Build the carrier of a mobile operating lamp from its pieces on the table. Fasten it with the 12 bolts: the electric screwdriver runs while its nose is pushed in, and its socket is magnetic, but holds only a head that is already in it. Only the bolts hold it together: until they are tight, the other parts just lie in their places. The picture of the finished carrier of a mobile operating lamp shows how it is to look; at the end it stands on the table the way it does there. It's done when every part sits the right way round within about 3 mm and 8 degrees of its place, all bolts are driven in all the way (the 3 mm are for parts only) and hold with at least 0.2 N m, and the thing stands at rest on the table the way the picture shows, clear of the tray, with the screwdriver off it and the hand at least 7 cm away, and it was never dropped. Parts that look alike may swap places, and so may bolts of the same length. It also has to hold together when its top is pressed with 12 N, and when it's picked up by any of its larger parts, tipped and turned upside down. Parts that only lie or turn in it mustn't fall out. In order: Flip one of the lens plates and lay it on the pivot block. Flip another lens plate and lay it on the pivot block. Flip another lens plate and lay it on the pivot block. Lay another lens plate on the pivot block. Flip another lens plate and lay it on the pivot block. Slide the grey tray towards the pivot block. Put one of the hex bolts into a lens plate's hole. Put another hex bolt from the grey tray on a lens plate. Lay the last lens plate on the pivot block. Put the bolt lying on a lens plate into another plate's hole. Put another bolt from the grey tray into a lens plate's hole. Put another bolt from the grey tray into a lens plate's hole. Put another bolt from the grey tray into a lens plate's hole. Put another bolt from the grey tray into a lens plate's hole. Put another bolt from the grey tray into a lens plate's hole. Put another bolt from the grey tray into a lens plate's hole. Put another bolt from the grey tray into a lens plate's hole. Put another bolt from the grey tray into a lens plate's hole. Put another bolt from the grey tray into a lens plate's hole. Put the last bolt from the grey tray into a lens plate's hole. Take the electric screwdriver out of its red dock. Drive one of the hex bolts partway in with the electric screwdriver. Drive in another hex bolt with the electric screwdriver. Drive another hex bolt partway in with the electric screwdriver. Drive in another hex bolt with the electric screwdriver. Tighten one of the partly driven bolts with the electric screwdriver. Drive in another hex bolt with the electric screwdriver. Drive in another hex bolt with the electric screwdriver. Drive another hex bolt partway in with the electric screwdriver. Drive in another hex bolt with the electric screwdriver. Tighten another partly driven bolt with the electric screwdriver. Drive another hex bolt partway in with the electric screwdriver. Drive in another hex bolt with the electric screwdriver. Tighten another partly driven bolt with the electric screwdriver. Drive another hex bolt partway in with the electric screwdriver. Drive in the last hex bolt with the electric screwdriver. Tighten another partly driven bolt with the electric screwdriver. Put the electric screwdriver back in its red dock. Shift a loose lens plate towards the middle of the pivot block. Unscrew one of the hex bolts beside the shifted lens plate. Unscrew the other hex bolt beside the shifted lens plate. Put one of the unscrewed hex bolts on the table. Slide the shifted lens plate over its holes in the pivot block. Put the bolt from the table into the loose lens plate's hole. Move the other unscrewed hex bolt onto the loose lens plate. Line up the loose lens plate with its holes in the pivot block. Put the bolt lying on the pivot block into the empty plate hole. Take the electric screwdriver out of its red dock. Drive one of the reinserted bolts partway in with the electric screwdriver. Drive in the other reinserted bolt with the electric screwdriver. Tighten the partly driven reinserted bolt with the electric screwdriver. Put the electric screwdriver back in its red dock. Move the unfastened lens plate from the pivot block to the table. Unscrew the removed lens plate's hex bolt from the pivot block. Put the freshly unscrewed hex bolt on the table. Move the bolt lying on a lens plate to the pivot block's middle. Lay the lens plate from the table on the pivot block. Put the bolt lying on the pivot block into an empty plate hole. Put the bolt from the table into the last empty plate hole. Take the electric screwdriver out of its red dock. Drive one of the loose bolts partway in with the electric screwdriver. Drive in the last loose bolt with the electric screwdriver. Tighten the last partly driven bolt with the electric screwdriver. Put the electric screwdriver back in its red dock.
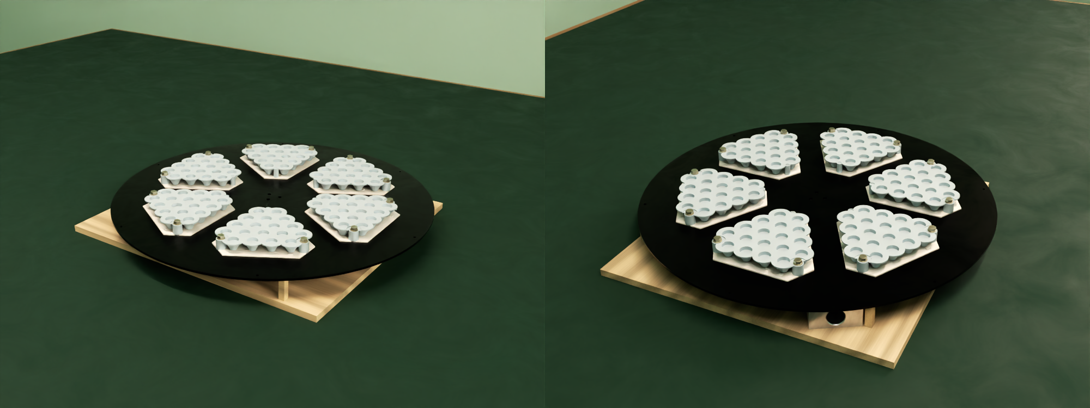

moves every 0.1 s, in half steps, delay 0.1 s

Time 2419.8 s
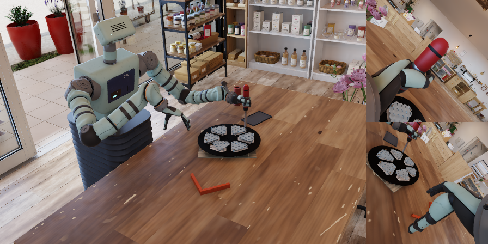C529 R478700599502600500600498496081t513489603i518587605m503589605e394686569 L564707650503500400400491497000t529447586i516470558m505470557e487730739

hold
hold
hold
Li501492489
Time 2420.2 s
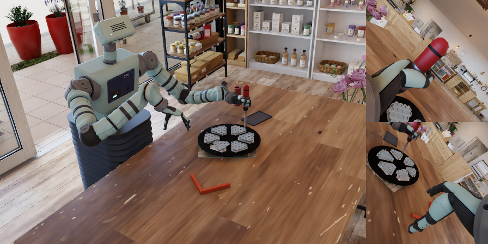C529 R478700599502600500600498496081t513489603i518587605m503589605e394686569 L564707650503500400400491497000t530447586i517470558m505470557e487730739

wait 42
L496492501
L494490506501498499500
L481488515501496499500i501492488
L462486529501494499500
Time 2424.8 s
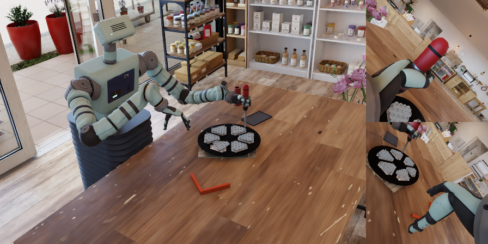C529 R478700599502600500600498495081t513489603i518587605m503589605e394686569 L564706651504500400400491496000t530447586i517470558m505470557e485731740

L449486539500492500500
L444488543500490500500
L456492535500492500500
L474498520500496500500
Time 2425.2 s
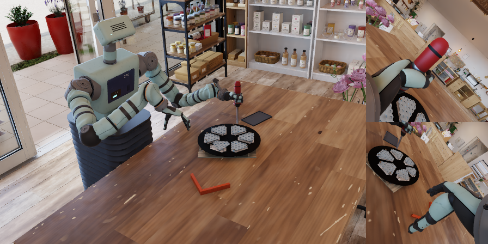C529 R478700599502600500600498496081t513489603i518587605m503589605e394686569 L553705660511500401401491489000t530447586i516470558m505470557e474738742

L487502507i501492489
hold
hold
hold
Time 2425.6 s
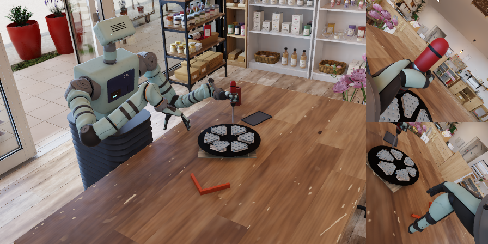C529 R479700599502600500600498496081t513489603i518587605m503589605e394687569 L551706661512500401401491488000t529447586i516470558m505470557e472739742

hold
hold
hold
hold
Lt499497499
Lt499497498
Lt499498499
Lm501492492
hold
hold
hold
hold
hold
hold
Lm500492491
Li502492489
hold
hold
hold
hold
hold
hold
Lm500492492
Li501492489
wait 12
Lm499492491
hold
hold
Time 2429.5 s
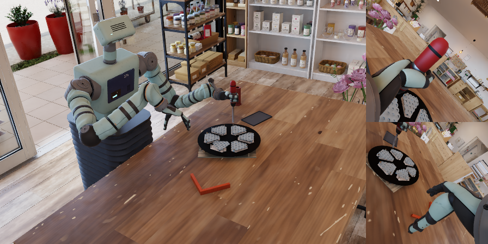C529 R478700599502600500600498495081t513489603i518587605m503589605e394686569 L551706661512500401401491488000t529447586i517470558m504470557e472739742

Lm500492491
Li501492490
Lm501492491
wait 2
L497500500
L497504500
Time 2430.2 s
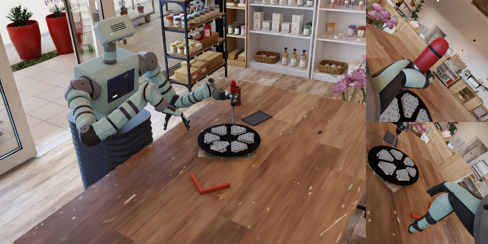C529 R478700599502600500600498496081t513489603i518587605m503589605e394686569 L551706661512500401401491488000t529447586i516470558m505470557e472739742

L497506500
L499506499
L499504499
L497502500i502492489
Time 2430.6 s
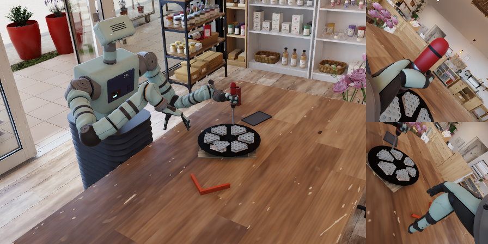C529 R478700599502600500600498495081t513489603i518587605m503589605e394686569 L551708661512500401401491488000t529447586i516470558m505470557e471740742

L497502500
L497500500
L497496500
L499496501
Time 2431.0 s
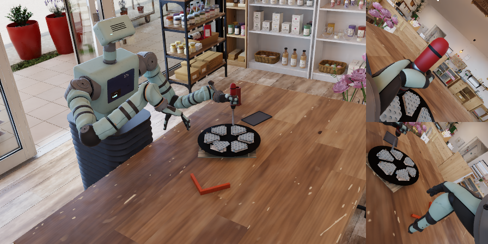C529 R478700599502600500600498495081t513489603i518587605m503589605e394686569 L551709661512500401401491488000t529447586i517470558m505470557e471740742

hold
hold
hold
hold
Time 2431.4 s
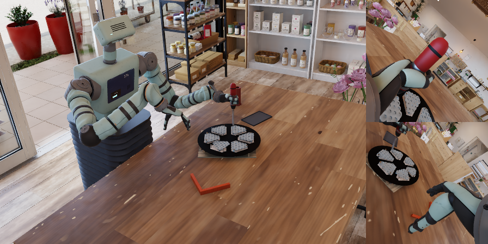C529 R478700599502600500600498496081t513489603i518587605m503589605e394687569 L551709661512500401401491488000t529447586i517470558m505470557e471740742

hold
hold
Li501492489
hold
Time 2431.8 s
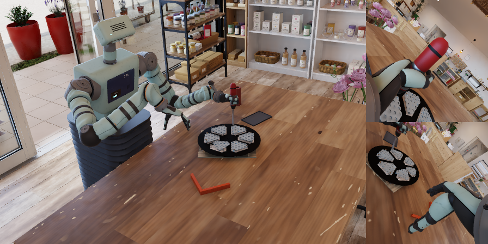C529 R478700599502600500600498495081t513489603i518587605m503589605e394686569 L551709661512500401401491488000t529447586i517470558m505470557e471740742

hold
hold
hold
hold
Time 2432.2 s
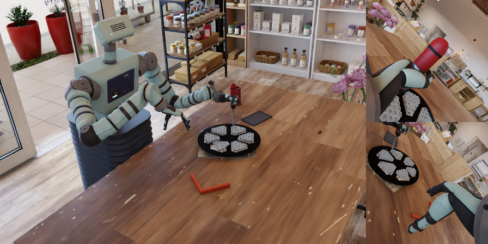C529 R478700599502600500600498495081t513489603i518587605m503589605e394686569 L551709661512500401401491488000t529447586i517470558m505470557e471740742

hold
hold
hold
hold
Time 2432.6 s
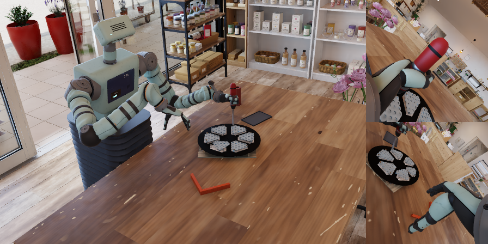C529 R478700599502600500600498495081t513489603i518587605m503589605e394686569 L551709661512500401401491488000t529447586i517470558m505470557e471740742

hold
hold
hold
hold
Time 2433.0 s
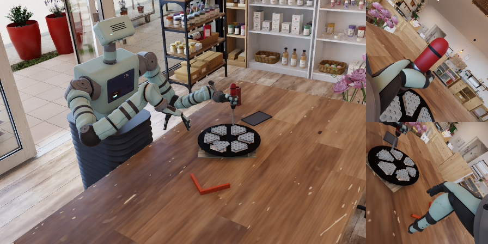C529 R478700599502600500600498495081t513489603i518587605m503589605e394686569 L551709661512500401401491488000t529447586i517470558m505470557e471740742

hold
hold
hold
hold
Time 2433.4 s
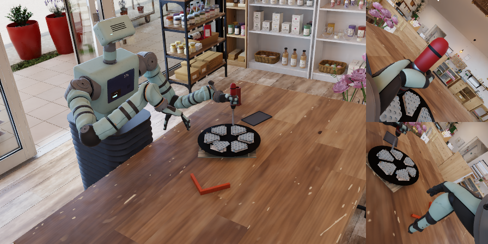C529 R478700599502600500600498495081t513489603i518587605m503589605e394686569 L551709661512500401401491488000t529447586i517470558m505470557e471740742

hold
hold
hold
hold
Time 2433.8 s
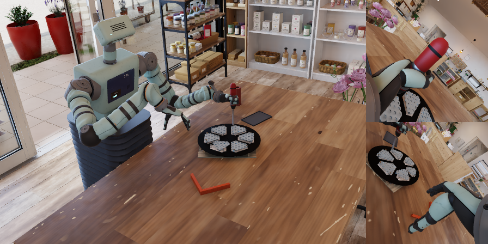C529 R478700599502600500600498496081t513489603i518587605m503589605e394686569 L551709661512500401401491488000t529447586i517470558m505470557e471740742

hold
hold
L499500501
L500504500
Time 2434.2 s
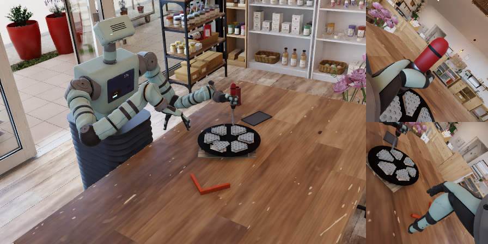C529 R478700599502600500600498496081t513489603i518587605m503589605e394686569 L551709661512500401401491488000t529447586i517470558m505470557e471740743

L500506500
L501508501
L501508501497500500500
L501508501
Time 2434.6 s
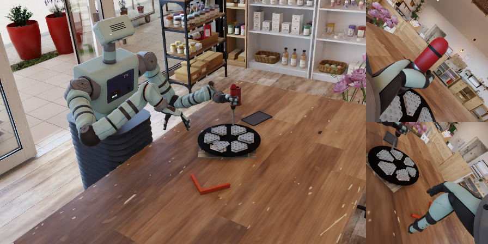C529 R478700599502600500600498495081t513489603i518587605m503589605e394687569 L551710661512500401401491488000t529447586i517470558m505470557e471740743

hold
L500506500
hold
L499504501
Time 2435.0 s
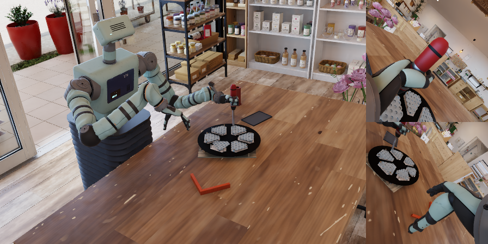C529 R478700598502600500600498495081t513489603i518587605m503589605e394687569 L552710661512500401401491488000t529447586i517470558m505470557e471740743

Lm500492492
hold
hold
L501504501
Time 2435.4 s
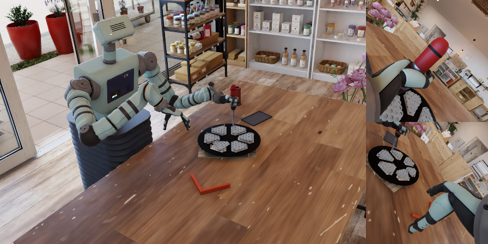C529 R478700599502600500600498495081t513489603i518587605m503589605e394687569 L551710661512500401401492488000t529447586i517470558m505470557e471740743

L500504500
hold
hold
hold
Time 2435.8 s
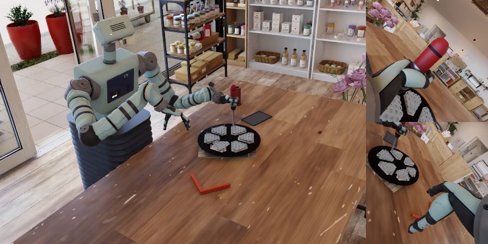C529 R478700599502600500600498495081t513489603i518587605m503589605e394687569 L552711661512500401401492488000t529447586i517470558m505470557e471740743

hold
hold
hold
L500504503
